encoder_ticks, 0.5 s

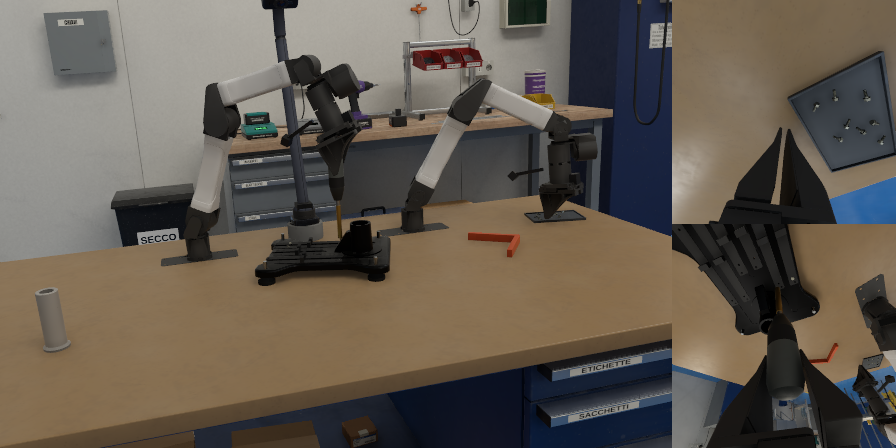R joints 63 19 57 81 90 0, 238 43 990, 18 35 -92, -89 45 0, 37. L joints -70 29 89 59 85 -34, 180 654 789, 10 4 -99, -57 82 -3, 7. Camera 1686 -300 1251, -94 22 -26, 24 97 -6
2761,2267,2694,2966,3073,2043,37,1256,2376,3056,2714,3018,1657,7

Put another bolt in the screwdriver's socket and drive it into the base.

2761,2267,2694,2966,3073,2043,27,1203,2377,3065,2708,3037,1608,7
